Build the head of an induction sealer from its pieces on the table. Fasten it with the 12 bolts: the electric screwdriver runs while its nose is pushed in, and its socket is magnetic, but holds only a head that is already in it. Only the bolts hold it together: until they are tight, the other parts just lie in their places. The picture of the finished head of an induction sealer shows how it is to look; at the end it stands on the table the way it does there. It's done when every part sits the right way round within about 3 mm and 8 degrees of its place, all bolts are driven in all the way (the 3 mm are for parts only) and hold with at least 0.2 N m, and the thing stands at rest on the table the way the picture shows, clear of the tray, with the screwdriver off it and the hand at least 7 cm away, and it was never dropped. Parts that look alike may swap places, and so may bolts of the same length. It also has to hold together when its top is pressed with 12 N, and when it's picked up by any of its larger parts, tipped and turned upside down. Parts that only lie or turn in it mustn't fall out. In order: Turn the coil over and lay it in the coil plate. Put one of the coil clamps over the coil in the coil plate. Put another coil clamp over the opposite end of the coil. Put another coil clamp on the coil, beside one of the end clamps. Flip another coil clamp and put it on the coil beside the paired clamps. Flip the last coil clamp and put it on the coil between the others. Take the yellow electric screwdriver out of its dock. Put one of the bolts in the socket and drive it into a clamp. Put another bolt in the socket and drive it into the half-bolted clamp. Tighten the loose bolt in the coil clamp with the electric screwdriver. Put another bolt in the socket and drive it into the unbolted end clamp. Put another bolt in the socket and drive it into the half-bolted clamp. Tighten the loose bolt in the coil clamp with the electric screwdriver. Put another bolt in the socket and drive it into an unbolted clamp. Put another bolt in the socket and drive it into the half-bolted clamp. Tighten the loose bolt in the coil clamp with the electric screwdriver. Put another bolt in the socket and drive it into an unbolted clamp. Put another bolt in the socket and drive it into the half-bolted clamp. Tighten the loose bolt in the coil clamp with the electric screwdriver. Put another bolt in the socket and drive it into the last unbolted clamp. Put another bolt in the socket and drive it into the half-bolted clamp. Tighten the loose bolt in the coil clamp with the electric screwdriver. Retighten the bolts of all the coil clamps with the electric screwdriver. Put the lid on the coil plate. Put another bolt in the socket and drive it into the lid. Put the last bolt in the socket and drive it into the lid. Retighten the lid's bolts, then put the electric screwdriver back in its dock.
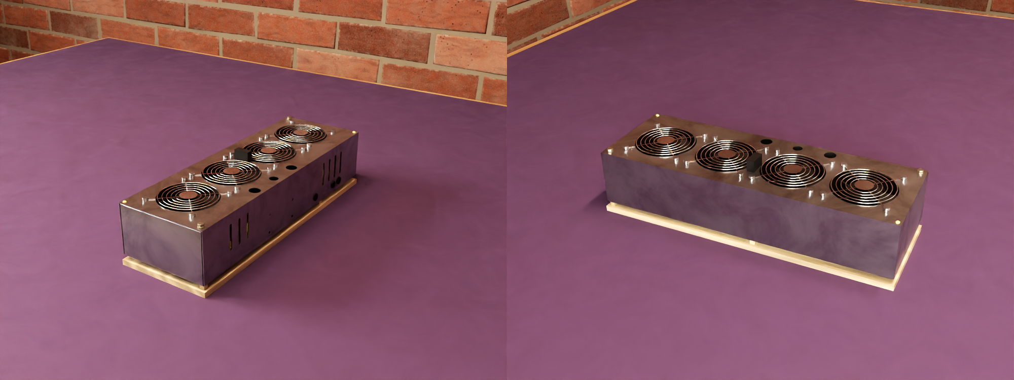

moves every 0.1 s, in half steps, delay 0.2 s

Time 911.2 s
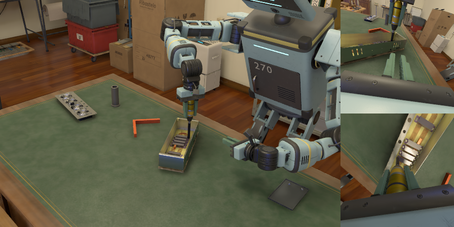C529 R523696601502600497408500460032e501624675 L557702564444518581582501557012e661690547

R502510500
R502512502
R500512502
R500512502e500500498
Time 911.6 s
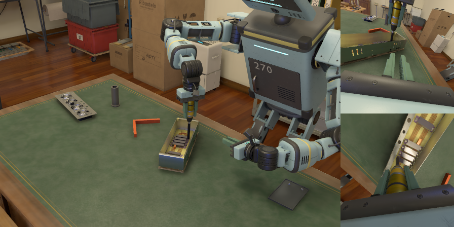C529 R523697601501600497408500460032e502625674 L557702564444518581582501557012e661690547

R500510500
hold
hold
R500508502
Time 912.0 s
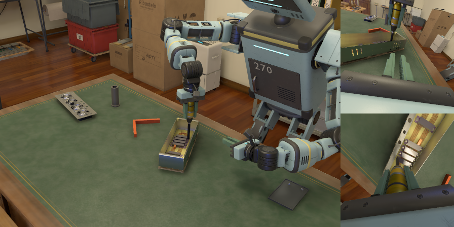C529 R523698601501600497408500460032e502624674 L557703564444518581582500557012e661690547

hold
R500504502
R500498502
R500498502
hold
